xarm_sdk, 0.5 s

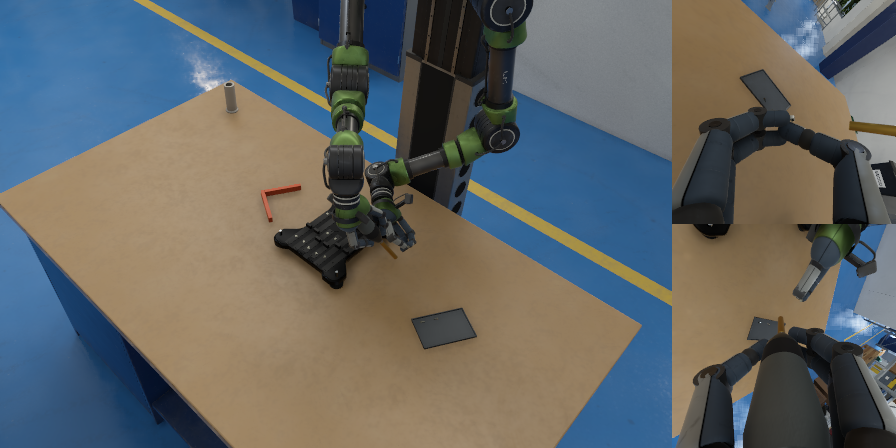R 499 249 287, -50 23 -83, -86 -4 51, 19, tips 0 -22 144, 12 13 146, -12 14 147. L 377 268 150, 24 87 -43, 83 5 56, 0, tips 0 3 128, 12 -3 130, -12 -3 130. Base. Camera 1298 857 1330, -52 -48 -71, -69 72 2
right.set_servo_cartesian([499.4, 248.7, 286.9, 148.6, 12.9, -94.8])
right.set_gripper_position(127)
right.move_thumb(0.0, -22.4, 144.1)
right.move_index(11.5, 13.2, 146.0)
right.move_middle(-11.5, 14.0, 146.9)
left.set_servo_cartesian([376.7, 267.6, 150.3, 128.0, -45.1, 135.8])
left.set_gripper_position(0)
left.move_thumb(0.0, 3.0, 127.8)
left.move_index(11.5, -3.0, 130.1)
left.move_middle(-11.5, -3.2, 130.0)
base.move(0.0, 0.0, 0.0)

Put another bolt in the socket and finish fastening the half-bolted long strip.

right.set_servo_cartesian([492.2, 254.1, 275.4, 148.6, 12.8, -95.3])
right.set_gripper_position(27)
right.move_thumb(0.0, 0.3, 134.2)
right.move_index(11.5, -4.1, 137.6)
right.move_middle(-11.5, -6.6, 137.5)
left.set_servo_cartesian([419.2, 278.1, 151.2, 114.4, -58.2, 134.8])
left.set_gripper_position(1)
left.move_thumb(0.0, -0.8, 125.7)
left.move_index(11.5, 0.2, 127.9)
left.move_middle(-11.5, 0.5, 127.7)
